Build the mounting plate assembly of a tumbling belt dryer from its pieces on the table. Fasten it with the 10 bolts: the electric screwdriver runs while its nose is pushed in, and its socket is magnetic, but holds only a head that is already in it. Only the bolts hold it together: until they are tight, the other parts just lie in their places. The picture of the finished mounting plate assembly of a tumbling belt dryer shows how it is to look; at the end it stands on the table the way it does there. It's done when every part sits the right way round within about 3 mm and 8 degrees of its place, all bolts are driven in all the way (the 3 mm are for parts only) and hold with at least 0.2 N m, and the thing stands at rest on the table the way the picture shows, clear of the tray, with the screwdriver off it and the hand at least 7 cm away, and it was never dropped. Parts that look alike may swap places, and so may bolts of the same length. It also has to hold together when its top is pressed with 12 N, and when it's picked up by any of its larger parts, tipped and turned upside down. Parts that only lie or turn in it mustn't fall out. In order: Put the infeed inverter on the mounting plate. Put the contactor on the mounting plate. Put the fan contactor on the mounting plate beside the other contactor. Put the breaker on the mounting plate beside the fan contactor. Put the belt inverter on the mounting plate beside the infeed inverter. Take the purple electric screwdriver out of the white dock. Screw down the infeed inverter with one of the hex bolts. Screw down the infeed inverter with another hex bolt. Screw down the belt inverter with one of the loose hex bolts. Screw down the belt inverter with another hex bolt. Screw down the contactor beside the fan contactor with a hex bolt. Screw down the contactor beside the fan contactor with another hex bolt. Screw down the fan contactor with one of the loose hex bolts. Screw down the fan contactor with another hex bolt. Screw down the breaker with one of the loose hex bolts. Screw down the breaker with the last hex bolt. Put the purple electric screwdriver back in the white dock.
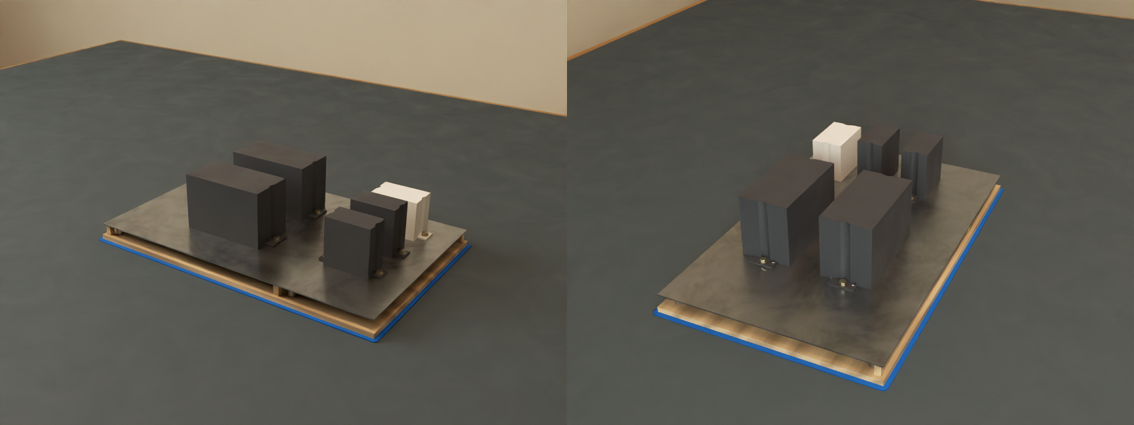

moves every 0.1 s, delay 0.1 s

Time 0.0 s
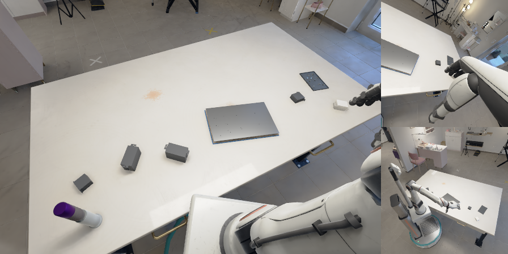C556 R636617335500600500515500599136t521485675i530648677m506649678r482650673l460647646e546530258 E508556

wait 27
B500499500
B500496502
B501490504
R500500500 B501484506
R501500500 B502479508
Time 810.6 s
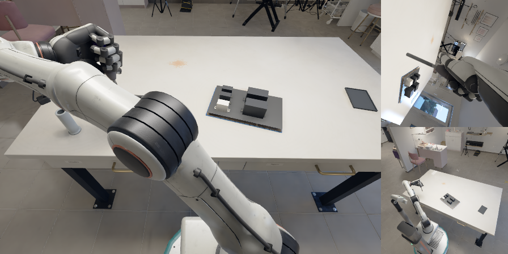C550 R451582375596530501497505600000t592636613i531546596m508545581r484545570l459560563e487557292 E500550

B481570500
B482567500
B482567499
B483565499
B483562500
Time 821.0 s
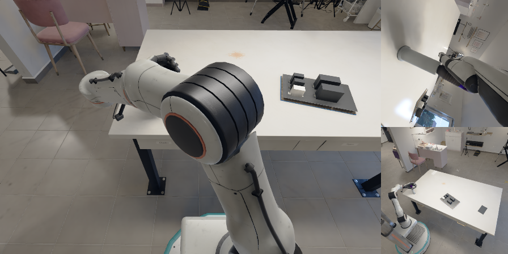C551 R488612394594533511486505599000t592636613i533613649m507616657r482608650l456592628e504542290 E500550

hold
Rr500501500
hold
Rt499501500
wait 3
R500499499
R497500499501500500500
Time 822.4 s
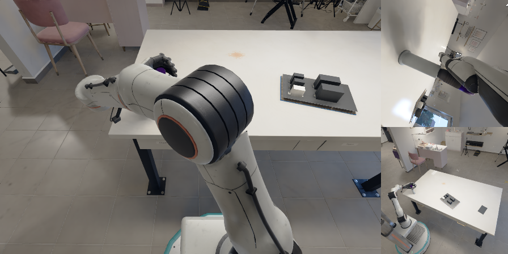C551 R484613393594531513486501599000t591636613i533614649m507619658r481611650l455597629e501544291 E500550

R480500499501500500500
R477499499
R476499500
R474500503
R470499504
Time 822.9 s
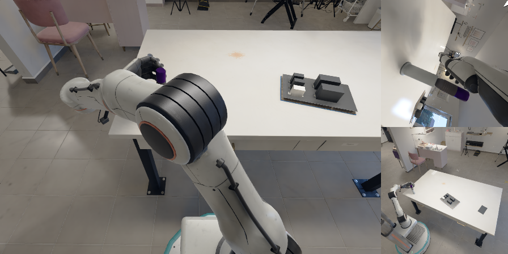C551 R473613394594530513487500599000t592635613i533614649m507619658r481611650l455597629e494549294 E500550

R468499506
R467499506
R465499507
R465499507
R468499506
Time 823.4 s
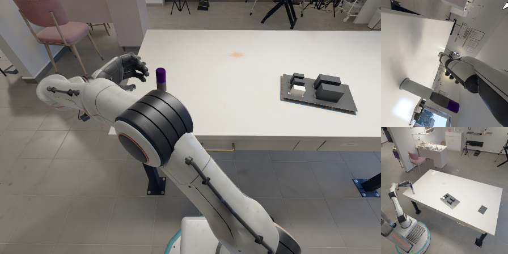C551 R452613397594531512487500599000t592635613i533614649m507619658r481611650l455597629e479564300 E500550

R474500504
R483499503
R491499501
R496498500
hold
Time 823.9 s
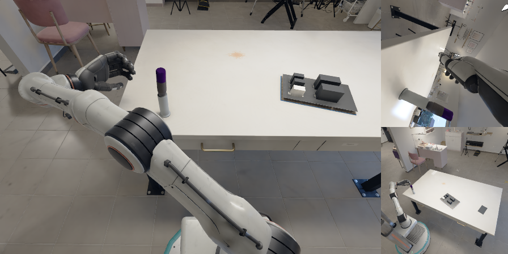C551 R442613399594531512487500599000t592635613i533614649m507619658r481611650l455597629e473574302 E500550

hold
hold
hold
hold
hold
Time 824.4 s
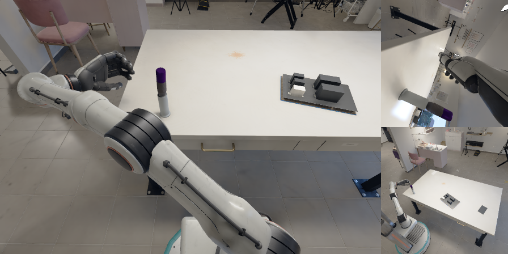C551 R442613400594530513487500599000t592635613i533614649m507619658r481611650l455597629e473574302 E500550

hold
hold
hold
hold
hold
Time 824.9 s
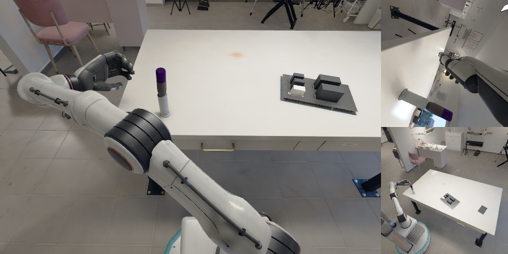C551 R442613400594530513487500599000t592635613i533614649m507619658r481611650l455597629e473574302 E500550

done
